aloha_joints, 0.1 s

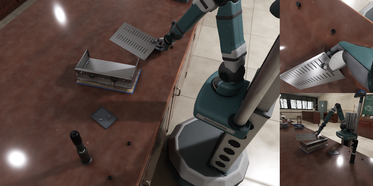R joints 17 17 133 -5 155, 546 -146 43, 94 -2 -34, -34 -25 -91, 14, tips 15 33 124, 21 61 125, 4 61 125. Torso joints 466. Base. Camera 13 847 944, 34 -53 -78, -84 -53 -1
[0.293, 0.295, 2.325, -0.085, 2.702, 0.14, 0.015, 0.033, 0.124, 0.021, 0.061, 0.125, 0.004, 0.061, 0.125, 0.466, 0.000, 0.000, 0.000]

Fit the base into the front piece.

[0.293, 0.295, 2.325, -0.086, 2.702, 0.08, 0.015, 0.037, 0.124, 0.021, 0.057, 0.125, 0.004, 0.056, 0.125, 0.466, 0.000, 0.000, 0.000]
